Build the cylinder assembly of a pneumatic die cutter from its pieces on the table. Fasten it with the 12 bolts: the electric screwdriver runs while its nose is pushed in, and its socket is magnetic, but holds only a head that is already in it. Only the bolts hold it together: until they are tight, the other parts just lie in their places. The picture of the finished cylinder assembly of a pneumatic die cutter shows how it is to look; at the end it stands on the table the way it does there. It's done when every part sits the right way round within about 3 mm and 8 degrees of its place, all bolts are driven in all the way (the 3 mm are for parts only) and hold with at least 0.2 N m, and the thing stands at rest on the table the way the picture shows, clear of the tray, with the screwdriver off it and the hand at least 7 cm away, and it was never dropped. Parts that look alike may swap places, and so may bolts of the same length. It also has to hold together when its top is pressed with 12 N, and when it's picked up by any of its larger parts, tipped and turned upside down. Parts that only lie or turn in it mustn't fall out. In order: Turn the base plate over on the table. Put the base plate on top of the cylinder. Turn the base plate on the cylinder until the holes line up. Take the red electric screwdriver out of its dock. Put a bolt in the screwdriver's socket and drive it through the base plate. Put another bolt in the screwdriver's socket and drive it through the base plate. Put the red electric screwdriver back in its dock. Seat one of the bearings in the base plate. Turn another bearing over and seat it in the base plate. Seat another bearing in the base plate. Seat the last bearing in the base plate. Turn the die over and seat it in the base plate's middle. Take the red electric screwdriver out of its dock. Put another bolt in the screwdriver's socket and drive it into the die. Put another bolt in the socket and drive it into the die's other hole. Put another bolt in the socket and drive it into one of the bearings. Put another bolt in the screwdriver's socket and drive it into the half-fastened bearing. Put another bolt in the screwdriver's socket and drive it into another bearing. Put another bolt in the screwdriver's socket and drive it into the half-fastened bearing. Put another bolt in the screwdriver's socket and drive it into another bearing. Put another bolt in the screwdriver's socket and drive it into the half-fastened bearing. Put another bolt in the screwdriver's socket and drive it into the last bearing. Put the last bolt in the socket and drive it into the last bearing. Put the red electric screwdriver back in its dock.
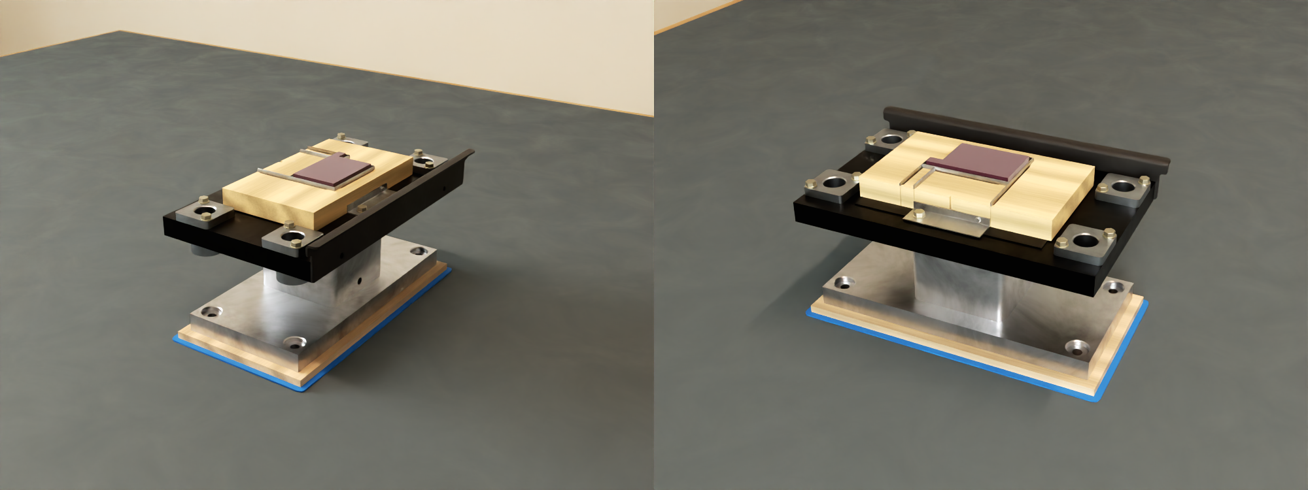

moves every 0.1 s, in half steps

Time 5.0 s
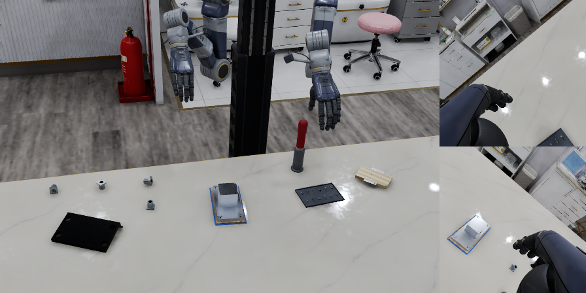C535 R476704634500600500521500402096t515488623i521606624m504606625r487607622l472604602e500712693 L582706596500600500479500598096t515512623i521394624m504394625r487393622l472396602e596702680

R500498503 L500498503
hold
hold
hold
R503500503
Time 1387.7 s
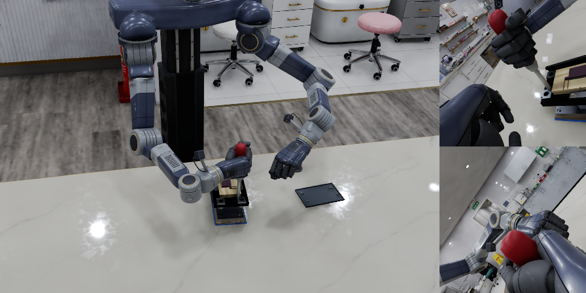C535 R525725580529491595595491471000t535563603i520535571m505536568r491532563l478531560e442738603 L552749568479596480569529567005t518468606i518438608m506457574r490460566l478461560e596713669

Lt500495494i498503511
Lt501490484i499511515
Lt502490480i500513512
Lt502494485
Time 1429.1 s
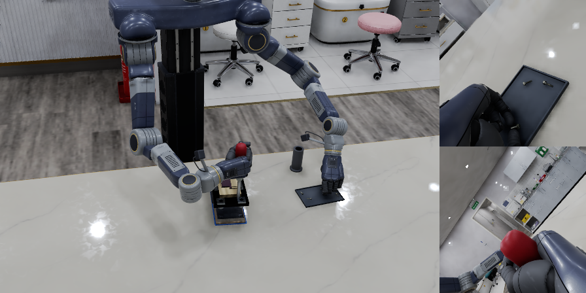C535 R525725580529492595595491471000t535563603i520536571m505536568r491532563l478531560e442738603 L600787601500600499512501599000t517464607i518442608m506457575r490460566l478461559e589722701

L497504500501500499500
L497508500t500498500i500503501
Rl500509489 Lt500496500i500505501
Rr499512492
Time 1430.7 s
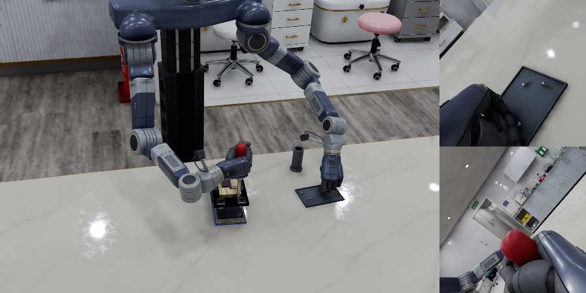C535 R525725580529492595595491471000t535563603i520536571m505536568r491532563l478531560e442738603 L599787601500600499512500599000t518460606i519447607m507457567r491460559l479460554e589721701

L501486501m500500497r499499497l500499498
L499486501m500500497l500499498
L499490501m500499498
Lm500499498r500499499l500499499
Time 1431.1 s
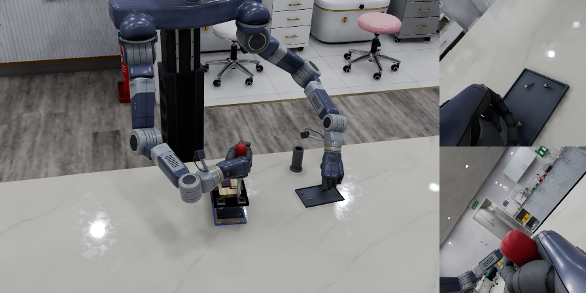C535 R525725580529492595595491471000t535563603i520536571m505536568r491532563l478531560e442738603 L599785601500600499512500599000t518460606i519447607m507456564r490459557l478459551e589721702

Lm500499499
Lr500498499
hold
L499498499
L499492499
R499508499 L497484497500498503500
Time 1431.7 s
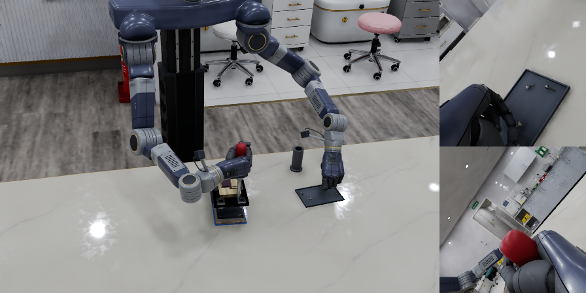C535 R525725580529492595595491471000t535563603i520536571m505536568r491532563l478531560e442738603 L599783601500600500511500599000t518460606i519447607m507455563r490457556l478458551e589720702

R499504499r498511491 L487474493501492510500
R497496500 L479466487504486518500
R496486499 L466466480506478528500
R497478497504500499500 L452470474508472537500e509498477
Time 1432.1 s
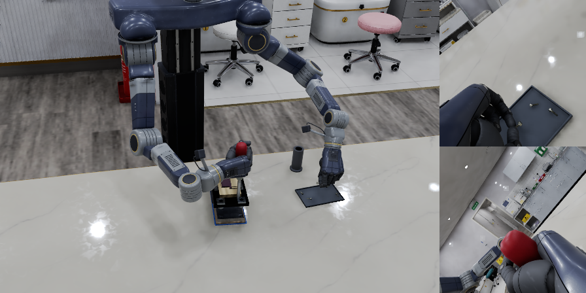C535 R525724580529490595595492470000t535563603i520535571m505536568r490532563l478531560e442738603 L593777597483598502498498600000t518460606i519447607m507455563r490457556l478458551e591720700

R503468489508504500500 L443474472510468544500
R510464476514508500500 L439478470510464547500
R521470456524514501500 L438482469510462547500
R534478438533520504500 L439484467510464547500e492516475
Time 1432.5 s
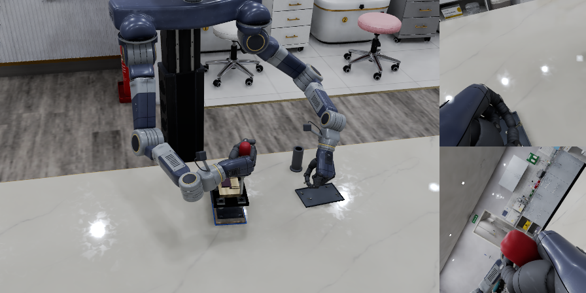C535 R529716572536477590593498462000t535563603i520535571m505536568r490532563l478531560e444737601 L579772590450587500475485596000t518460606i519447607m507455563r490457556l478458551e590722694

R541482428538524507500 L438488469510462550500
R545484424541526507500r499512492 L435492472510460552500
R547486422541528507500 L436490470510462552500e476528484
R548490424541528507500 L441488469510464550500
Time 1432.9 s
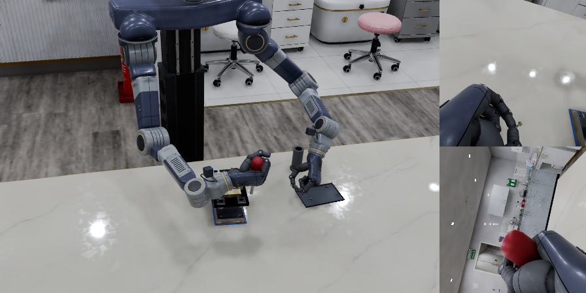C535 R540713554553454571584516448000t535563603i520536571m505536568r491532563l478531560e449734599 L565769583422562488458465584000t518460606i519447607m507455563r490457556l478458551e586727691

R551492427541526507500 L439490470510464547500
R552492431540524506500 L436492470510464547500
R547486436537524506500 L439490473510466544500e466528494
R541484442533522507500 L446490477508470540500
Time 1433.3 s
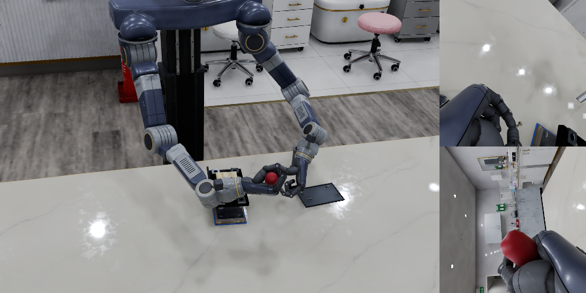C535 R551711538565439545573535442000t535563603i520536571m505536568r491532563l478531560e455731597 L552766576411535469454443568000t518460606i519447607m507455563r490457556l478458551e579734689

R528488458525516506500 L462492487506478528500
R517492475516512504500e504492493 L477494494503486517500
R507494487508508503500 L490498499501494507500t500495497
L494500500
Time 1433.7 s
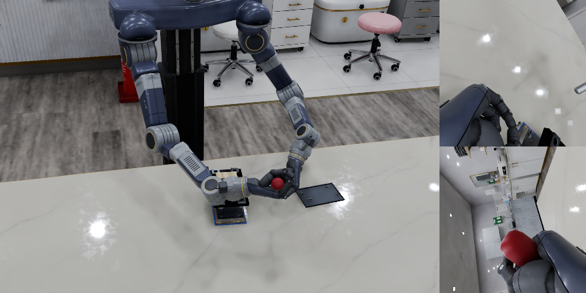C535 R555710532569436533568543441000t535563603i520536571m505536568r491532563l478531560e457729596 L547765574411525462455436563000t518460606i519447607m507455563r490457556l478458551e574737690

hold
hold
hold
Lt500494497i501506497
Rr499512492 Lt501489494i502510494m500500501r500500501l500500501
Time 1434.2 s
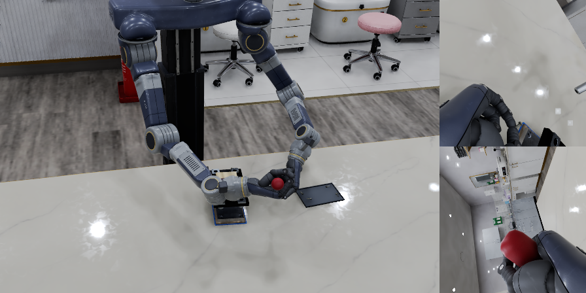C535 R555710532569436533568543441000t535563603i520536571m505536568r491532563l478531560e457729596 L547765574411525462455437563000t518460606i519447607m507455563r490457556l478458551e574737689

Lt502485490i503514491
Li503514490
Rm501509488 Lt502484489i503515490m500500499r500500499l501500499
hold
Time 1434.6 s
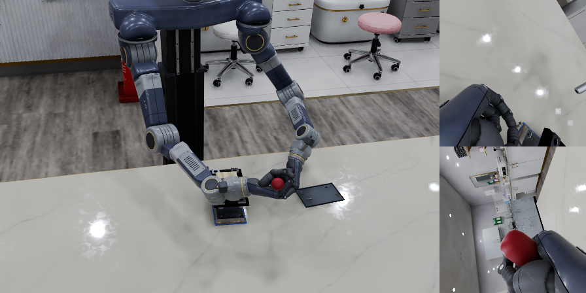C535 R555710532569436533568543441000t535563603i520536571m506536568r491532563l478531560e457729596 L547765574411525462455437563000t518460606i519447607m507455563r490457556l478458551e574737689

hold
hold
Rm500509488
hold
hold
Rr499511491
hold
Ri501510484
hold
hold
Ri502510484
hold
hold
hold
hold
Ri503510484r499512492
Rm499509488
hold
hold
hold
Rm500509488
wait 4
R497496500
R496494496m501509488 Li503515489
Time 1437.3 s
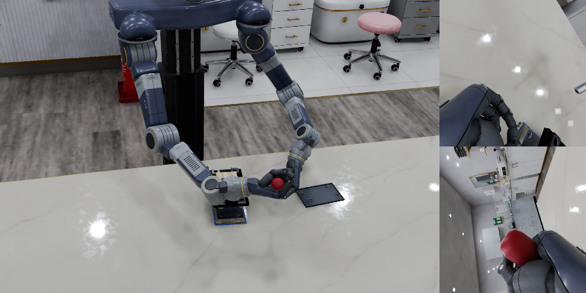C535 R555710532569436533568543441000t535563603i520536571m505536568r491532563l478531560e457729596 L547765574411525462455437563000t518460606i519448608m507455563r490457556l479458551e574737689

R494486492499498501500
R489480491
R483482506492496500500i502510484
R476486524484492499500
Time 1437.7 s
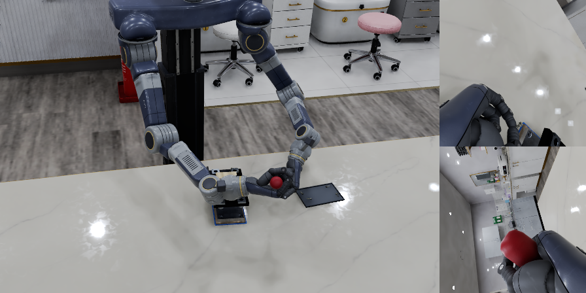C535 R553707531569437536569542441000t535563603i520536571m506536568r491532563l478531560e456728594 L547765574411525462455437563000t518460606i519448608m507455563r490457556l479458551e574737689

R469488545480488497500m500509488
R462492564475484497500
R456494572472482497500
R453494575470482496500
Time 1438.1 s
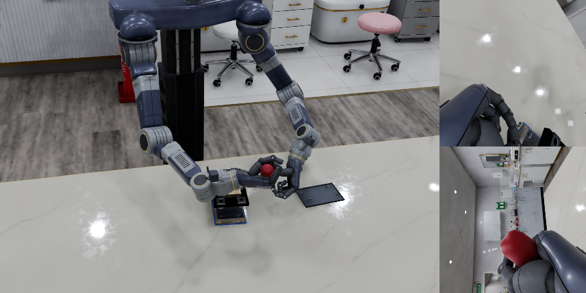C535 R546706543563444554576530442000t535563603i520536571m506536568r491532563l478531560e451733598 L547765574411525462455437563000t518460606i519448608m507455563r490457556l479458551e574737689

R450492580469482494500
R450492586467480496500
R452490585467480496500e470516518
R456490581469480494500
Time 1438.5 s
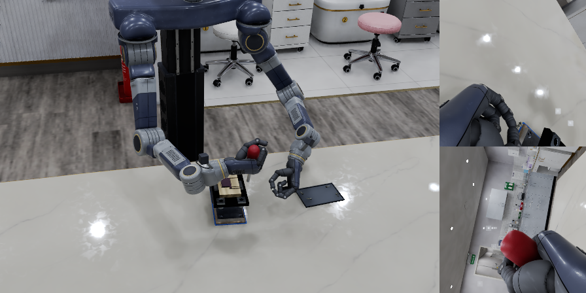C535 R535705562553457573584515448000t535563603i520536571m506536568r491532563l478531560e444738604 L547765574411525462455437563000t518460606i519448608m507455563r490457556l479458551e574737689

R457492579470480496500
R457496579470482496500i501510484l500509490
R455496579470482496500
R453494578470480496500
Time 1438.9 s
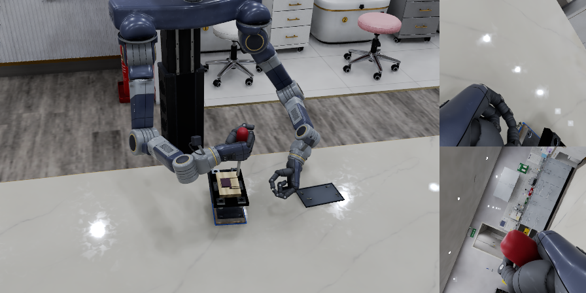C535 R526705579541472587591502458000t535563603i519536571m506536568r491533563l478531560e440742609 L547765574411525462455437563000t518460606i519448608m507455563r490457556l479458551e574737689

R457494573470482496500
R463498565473484496500l500509489
R472498548482488496500
R482498530489492497500i503510484m499509488
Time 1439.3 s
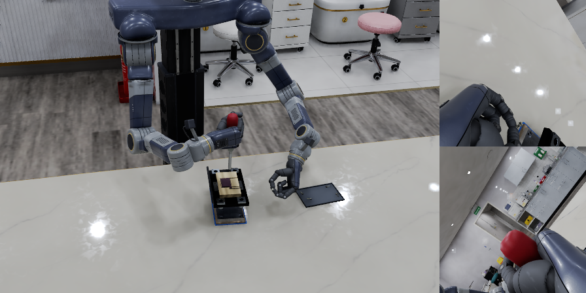C535 R517705593531487594595493468000t535563603i519536571m506536568r491533563l478531560e438744614 L547765574411525462455437563000t518460606i519448608m507455563r490457556l479458551e574737689

R491498514
R497498506
hold
R499498501497500500500m500509488
hold
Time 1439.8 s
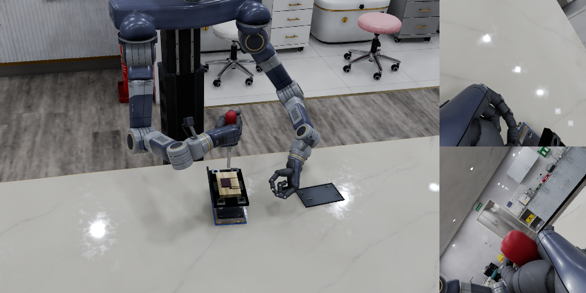C535 R517705595529489595595492470000t535563603i520536571m505536568r491533563l478531560e438744614 L547765574411525462455437563000t518460606i519448608m507455563r490457556l479458551e574737689

Lt501484490
hold
hold
hold
Rm501509488 L501500504499502499500
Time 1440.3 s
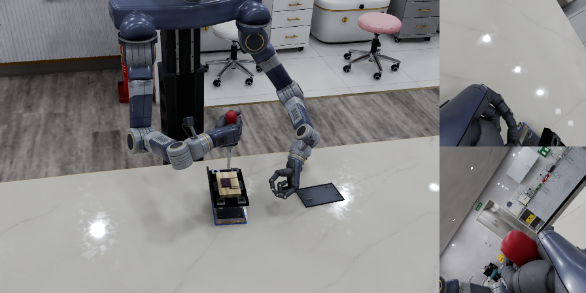C535 R517705594529490595595492470000t535563603i520536571m505536568r491533563l478531560e438744614 L547765574411525462455437563000t518460606i519447608m507455563r490457556l479458551e574737689

L507502507497506494500
L516504510493514484500
Rr498511491 L524506513490524476500
L531508514487532467500
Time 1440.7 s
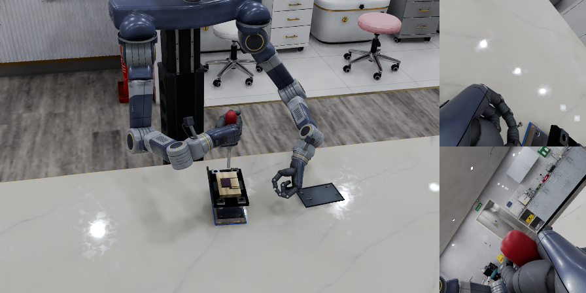C535 R516705594529490595595492470000t535563603i520536571m506536568r491532563l478531560e438744614 L551766576410533470456444571000t518460606i519447608m507455563r490457556l479458551e577735689

Rl501509488 L537508517485538462500e538474487
Rr499511491 L538510518483540460500
Rm500509488 L535510518483540460500
L534510520483540460500
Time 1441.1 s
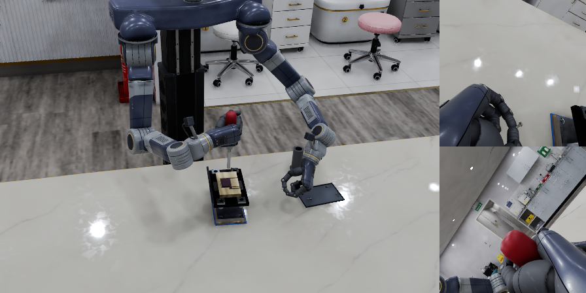C535 R517705594529489595595492470000t535563603i520536571m506536568r491532563l478531560e438744614 L559770580418556490466466588000t518460606i519447608m507455563r490457556l479458551e583730687

L535510521483540460500
R497498503 L537512520483540460500
L537516523485540459500e521478496
Rl500509489 L535516524483540460500
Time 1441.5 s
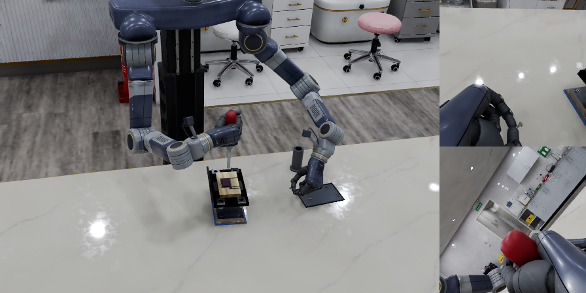C535 R517705595529489595595492470000t535563603i520536571m506536568r491532563l478531560e438744614 L568774585437578504487485598000t518460606i519447608m507455563r490457556l479458551e587726686

L534512523485538462500
Rr499512492 L531512523485538462500
L532512524485540462500
L534514526483540460500e510488513
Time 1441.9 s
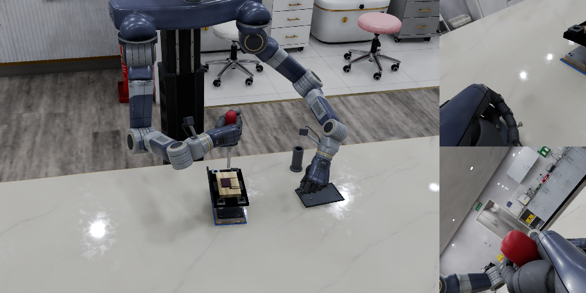C535 R517705595529490595595492470000t535563603i520536571m506536568r491532563l478531560e438744614 L577777590464593508514497599000t518460606i519447608m507455563r490457556l479458551e589724688

L532514524483540460500
L528514523483536463500
L525516520487532467500
L517518517490524476500
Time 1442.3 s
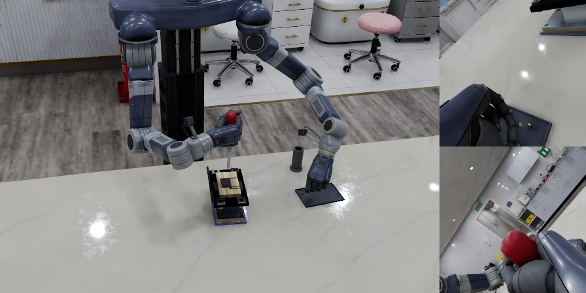C535 R517705595529490595595492470000t535563603i520536571m506536568r491532563l478531560e438744614 L585781594493600502540501592000t518460606i519447608m507455563r490457556l479458551e590723692

L511520511494514486500
L504520507499508493500
Ri501510484 L499518504
Rm499509488 L496514501499500499500
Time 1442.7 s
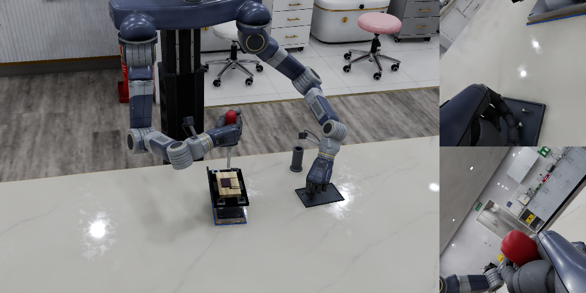C535 R517705595529490595595492470000t535563603i520536571m506536568r491532563l478531560e438744614 L587786596500600500547500588000t518460606i519447608m507455563r490457556l479458551e589724692

L496508501
Lt501492495i502508495
Lt500500501i500501500
Ri503510484m500509488 Lt500502500i498498500
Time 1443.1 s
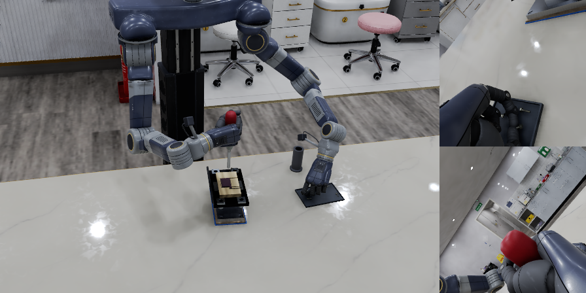C535 R517705595529490595595492470000t535563603i519536571m505536568r491532563l478531560e438744614 L587787596500600500547500588000t517460607i523449607m507455563r490457556l479458551e588725693

Lt501503500i496496500
Lt500505500i498495500
Lt500506500i499492500m500501504r500500503l500501503
Li499494500m500502507r500501504
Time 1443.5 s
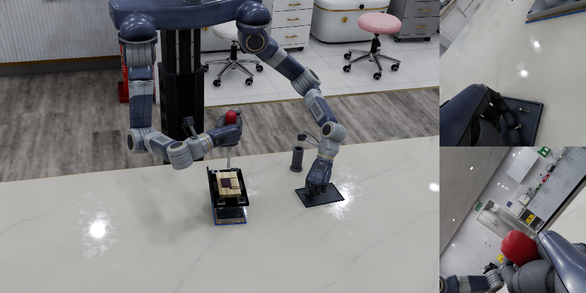C535 R517705595529490595595492470000t535563603i520536571m505536568r491532563l478531560e438744614 L587787596500600500547500588001t518465607i519442608m507456564r490457557l478459551e588725693

Li499496500m500502507r500502507l500502506
Rm501509488 Lm500500506
Lm499499505r500500503l500500503
Lr500500502l500500502
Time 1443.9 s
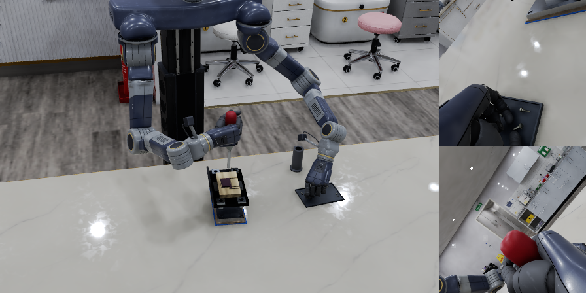C535 R517705595529490595595492470000t535563603i520536571m506536568r491532563l478531560e438744614 L587787596500600500547500588005t518467607i518438608m507457572r490459563l478460557e588725693

Lr500500502
L499496501r500501502l501501502
L499490501
L499482501r500500501
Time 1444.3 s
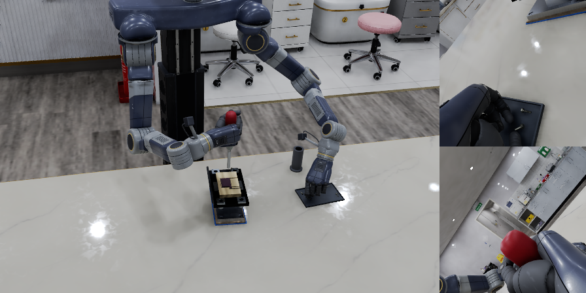C535 R517705595529490595595492470000t535563603i520536571m506536568r491532563l478531560e438744614 L587786596500600500547500588005t518467607i518438608m506457574r490460565l479461559e588725693

Rm500509488 L500472503e513484501
L499464501
L497458503
Rl501509489 L497462503
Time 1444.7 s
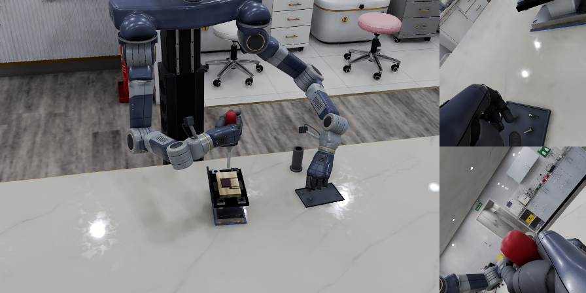C535 R517705595529490595595492470000t535563603i520536571m506536568r491532563l478531560e438744614 L587778596500600500547500588005t518467607i518438608m506457574r490460566l479461559e591721694

L497474500
L497486500
hold
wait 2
Ri502509483
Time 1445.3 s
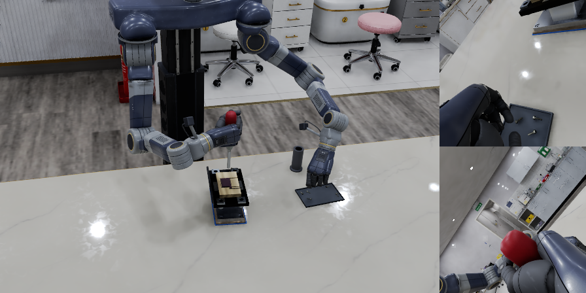C535 R517705595529490595595492470000t535563603i520535571m506536568r491532563l478531560e438744614 L587776596500600500547500588005t518467607i518438608m506457574r490460566l479461559e591720694

hold
hold
Rl500509489
hold
Rm499509488
hold
hold
hold
Rm500509488
hold
Rr500511491
hold
hold
hold
Rm501509488
Rr499512492
hold
hold
hold
Rr498511492
Rm500509488
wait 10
Rm499509488
hold
hold
hold
Rm500509488
Rr499512492
hold
hold
hold
hold
Rm501509488
hold
hold
hold
Ri501510483r499511491
hold
hold
Rm500509488
hold
Ri503510484
hold
L499498501500504500500t500499499i500501499
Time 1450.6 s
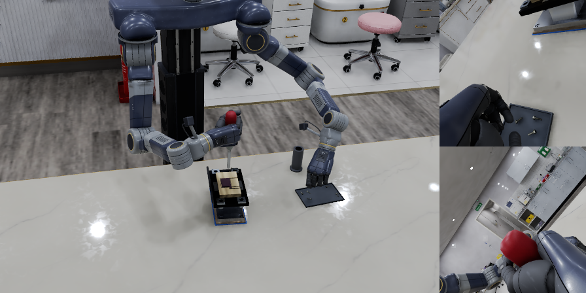C535 R517705595529490595595492470000t535563603i519535571m506536568r491532563l478531560e438744614 L587776596500600500547500588005t518467607i518438608m506457574r490460566l479461559e591720694

Rl501509489 L497500503499508501500t500493497i501506497m500500499r500500498l500500499
L496502504497514503500t501487494i502512494m500500497r500500497l500500497
L493508504497518503500t502485491i503514492
L496512504496520501500t501488494i502511495m500500497r500500497l501500497
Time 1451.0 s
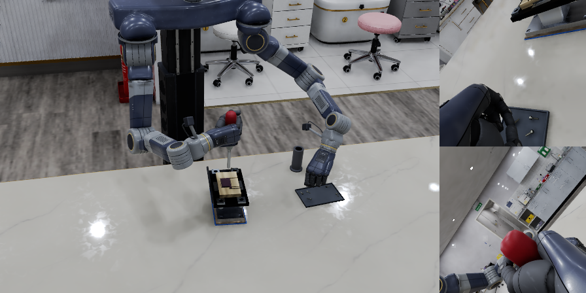C535 R517705595529490595595492470000t535563603i520535571m506536568r491532563l478531560e438744614 L586777596498600498557503582000t519458602i520447603m506457571r490460563l479461557e591721693

L499514504497516500500t501492496i501508497m500500497r500500497l501499497
Rr499512492 L499514504499510501500i500507498m501500497r500500497
L497512503t499507503i497495504m500500505r500500502l499499504
L497508503500502500500l499499504
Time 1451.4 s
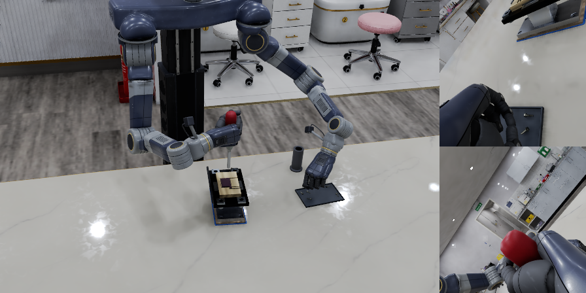C535 R517705595529490595595492470000t535563603i520535571m506536568r491532563l478531560e438744614 L586781597497600497562504578000t518460604i519446606m506457571r490460562l479460557e591722691

Rl500509489
Rm499509488 Lr500500502l500500501
Lr500500502
Lr500500502
Ll501501501
Rm500509488
hold
hold
hold
hold
hold
hold
Rm501509488
hold
hold
hold
hold
hold
Rm500509488
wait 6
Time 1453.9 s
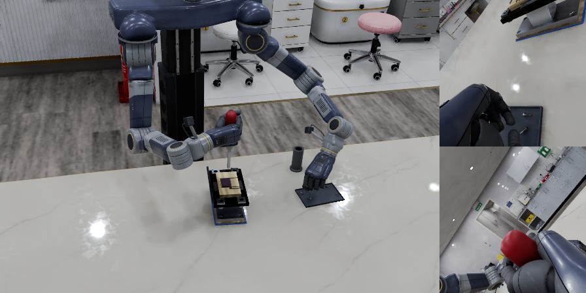C535 R517705595529490595595492470000t535563603i520535571m506536568r491532563l478531560e438744614 L586781597497600497562504578000t518465606i519442608m506457574r490460566l479461560e590722691

L497502500
L497506500
L499508501
L499510501
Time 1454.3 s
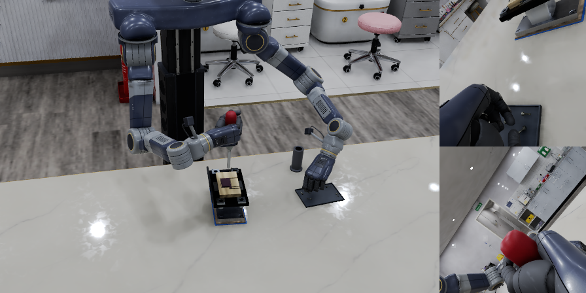C535 R517705595529490595595492470000t535563603i520535571m506536568r491532563l478531560e438744614 L586783597497600497562504578000t518465606i519442608m506457574r490460566l479461560e590723691

L497510500500500497500
L499510499e504496496
L500508500
Rm499509488 L499508501
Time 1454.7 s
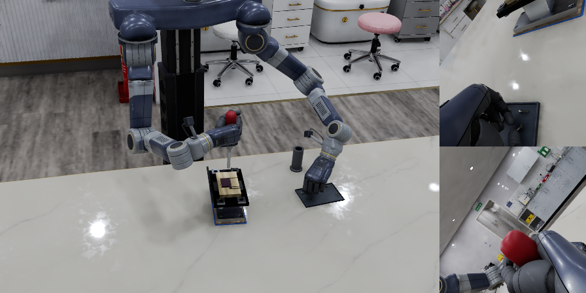C535 R517705595529489595595492470000t535563603i520535571m506536568r491532563l478531560e438744614 L587785596498600497562503578000t518465606i519442608m506457574r490460566l479461560e590723690

L497510503
L499508501
L499506501
Rm500509488 L497504500
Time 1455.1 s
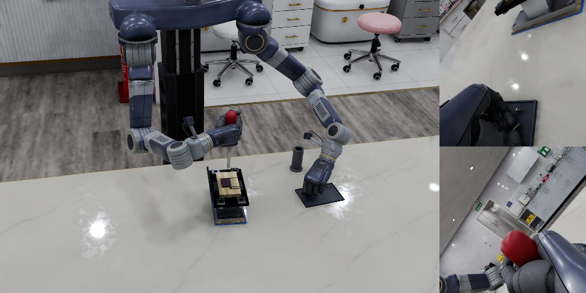C535 R517705595529490595595492470000t535563603i520535571m505536568r491532563l478531560e438744614 L586787596498600497562503578000t518465606i519442608m506457574r490460566l479461560e590724690

L497504500
L497504500
L499504501
L499506501
